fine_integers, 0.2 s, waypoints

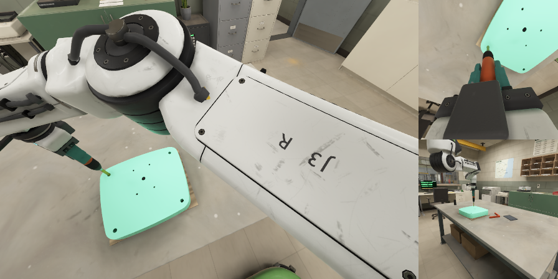R 827 472 980, 0 1 -100, -65 -76 -1, 30. Base. Head -20 56. Camera 509 171 1364, 52 -19 -83, -34 -94 0
82733,47154,98042,-29342,10919,61,3035,0,0,0,-3465,9788

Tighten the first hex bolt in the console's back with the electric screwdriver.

82654,47119,97901,-29338,10909,180,126,-9,-36,0,-3459,9788
